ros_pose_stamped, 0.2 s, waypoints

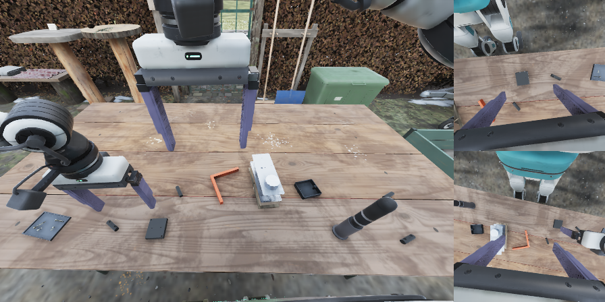R 372 23 371, 0 0 -100, 0 100 0, 128. L 346 257 178, 0 0 -100, -1 100 0, 127. Base. Head -3 46. Camera 150 -4 572, 69 -4 -72, -5 -100 0
right_pose: {position: {x: 0.3722, y: 0.0231, z: 0.3705}, orientation: {x: -0.002, y: -1.000, z: 0.001, w: 0.000}}
right_gripper: {position: 0.1280}
left_pose: {position: {x: 0.3465, y: 0.2569, z: 0.1777}, orientation: {x: -0.003, y: 1.000, z: 0.002, w: 0.001}}
left_gripper: {position: 0.1272}
base: {forward: 0.0000, left: 0.0000, turn_left: 0.000}
head: {pan: -0.051, tilt: 0.804}

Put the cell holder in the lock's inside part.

right_pose: {position: {x: 0.3722, y: 0.0232, z: 0.3705}, orientation: {x: -0.002, y: -1.000, z: 0.000, w: 0.000}}
left_pose: {position: {x: 0.3408, y: 0.2416, z: 0.1355}, orientation: {x: -0.002, y: 1.000, z: 0.001, w: 0.001}}
left_gripper: {position: 0.0925}
head: {pan: -0.048, tilt: 0.805}
